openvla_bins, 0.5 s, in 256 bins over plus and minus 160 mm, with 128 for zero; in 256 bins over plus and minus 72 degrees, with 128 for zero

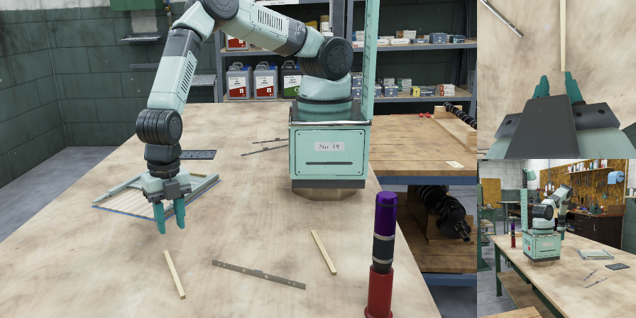R -150 144 956, 5 94 34, -89 20 -42, 34. Camera 1284, -5 -94 -33

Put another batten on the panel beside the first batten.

133 157 91 128 136 131 82
